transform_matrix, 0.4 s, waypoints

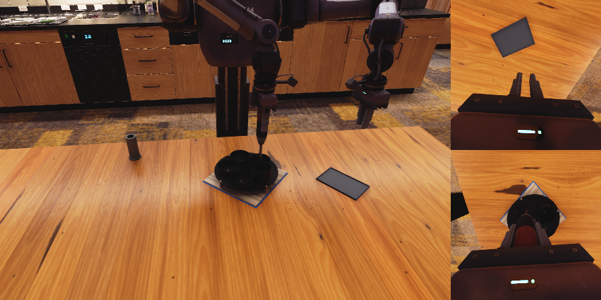R 410 52 952, 0 0 -100, 99 12 0, 37. L 440 378 958, 0 0 -100, -98 -19 0, 16. Base. Camera 1251 -133 1420, -83 6 -55, 8 100 -1
right matrix: -0.121 0.993 -0.002 0.410 0.993 0.121 0.003 0.052 0.003 -0.002 -1.000 0.952; gripper: 0.037
left matrix: 0.191 -0.982 0.005 0.440 -0.982 -0.191 -0.005 0.378 0.006 -0.004 -1.000 0.958; gripper: 0.016
base: 0.000 0.000 0.000

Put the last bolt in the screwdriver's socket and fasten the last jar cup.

right matrix: -0.121 0.993 -0.001 0.410 0.993 0.121 0.002 0.051 0.002 -0.001 -1.000 0.951; gripper: 0.027
left matrix: 0.190 -0.982 0.005 0.440 -0.982 -0.191 -0.005 0.377 0.005 -0.004 -1.000 0.958
